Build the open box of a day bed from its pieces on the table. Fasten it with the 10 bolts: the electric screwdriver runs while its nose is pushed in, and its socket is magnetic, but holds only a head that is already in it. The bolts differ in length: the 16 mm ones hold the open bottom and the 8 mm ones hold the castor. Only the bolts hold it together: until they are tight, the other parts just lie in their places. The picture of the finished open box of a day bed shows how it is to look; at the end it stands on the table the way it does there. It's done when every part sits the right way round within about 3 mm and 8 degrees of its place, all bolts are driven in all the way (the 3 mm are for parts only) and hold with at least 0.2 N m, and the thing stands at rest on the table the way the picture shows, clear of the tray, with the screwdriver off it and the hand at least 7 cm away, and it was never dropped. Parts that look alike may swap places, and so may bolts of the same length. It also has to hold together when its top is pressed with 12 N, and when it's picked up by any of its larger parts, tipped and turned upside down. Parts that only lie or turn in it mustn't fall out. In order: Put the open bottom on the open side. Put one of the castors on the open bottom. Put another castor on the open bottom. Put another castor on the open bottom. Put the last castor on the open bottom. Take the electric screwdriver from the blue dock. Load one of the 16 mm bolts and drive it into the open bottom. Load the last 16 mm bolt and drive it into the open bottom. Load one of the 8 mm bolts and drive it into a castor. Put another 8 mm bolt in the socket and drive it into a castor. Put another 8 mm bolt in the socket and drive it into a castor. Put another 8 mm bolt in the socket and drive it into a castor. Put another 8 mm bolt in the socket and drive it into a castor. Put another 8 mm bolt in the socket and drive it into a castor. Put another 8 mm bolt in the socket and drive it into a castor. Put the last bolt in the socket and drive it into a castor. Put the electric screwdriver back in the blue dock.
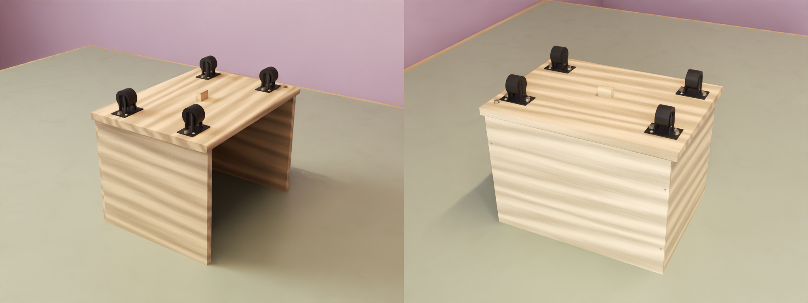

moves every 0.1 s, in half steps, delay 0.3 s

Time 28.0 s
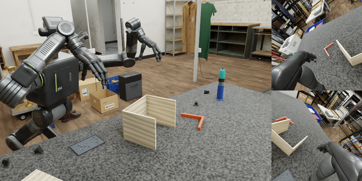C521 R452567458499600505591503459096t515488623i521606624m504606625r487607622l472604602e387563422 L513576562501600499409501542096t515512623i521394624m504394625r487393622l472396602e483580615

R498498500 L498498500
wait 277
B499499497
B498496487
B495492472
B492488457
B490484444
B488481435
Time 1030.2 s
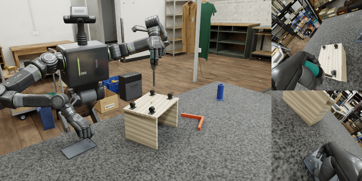C521 R430646469500600505592502460002t518534606i518559608m507543574r490540566l479539560e330591482 L523572523500600497492503600029t514480624i524437625m506436625r490457557l478458551e542549611

R520506524500512500500t500503499i500497499m500500497r500500497l501501498
R519514520500510500500m500500497l500500498
R516518515500508500500t500503499i500497499m500500497r500500497l500500498
R508520508t500503499m500500497r500500497l500500498
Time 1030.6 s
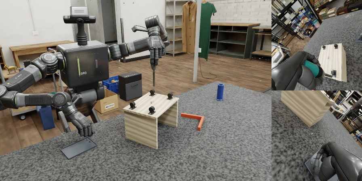C521 R431645471500600505590502456000t518540604i519554606m507543570r490540562l479539557e332592481 L523572523500600497492503600029t514480624i524437625m506436625r490457557l478458551e542549611

R501518506i500497499m500500497l500501498
R498518502t500503499m500500497r500501498l500501498
R498512500t500504499l500501498
Ri500497499m500501498r499501498
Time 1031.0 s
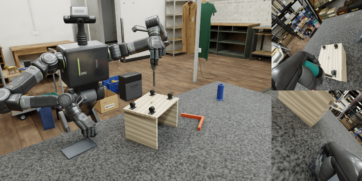C521 R434649473500600505588502452000t518541604i519553606m507543566r490540559l479540554e335596481 L524572523500600497492503600029t514480624i524437625m506436625r490457557l478458551e542549611

Ri501496499r499501499l500501499
Rm500501499l500501499
Rt501504498r500502499
Rt501505498
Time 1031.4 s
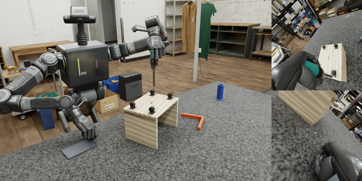C521 R434651473500600505588502452000t518541605i519553606m507544563r490541557l478541551e335597481 L523572523500600497492503600029t514480624i524437625m506436625r490457557l478458551e542549611

Ri500496498 Lt501475493
hold
R496500499
R493500497
R490502494
R490502494i501495498
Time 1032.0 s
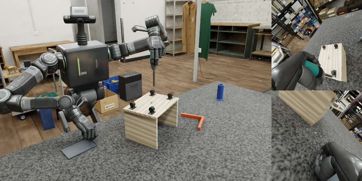C521 R434651473500600505588502452000t518542606i519552607m507545563r490543556l478542551e335597481 L523572523500600497492503600029t514480624i524437625m506436625r490457557l478458551e542549611

R490504494
R490504494
R488504492 L498496500
R486504491
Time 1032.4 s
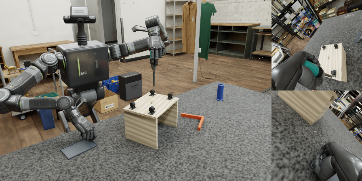C521 R433651472500600505588502452000t518542606i519552607m507545563r490543556l478542551e334596482 L523572523500600497492503600028t514480624i524437625m506436625r490457557l478458551e542549611

R486506491
R488502494
R490500494
R490500494
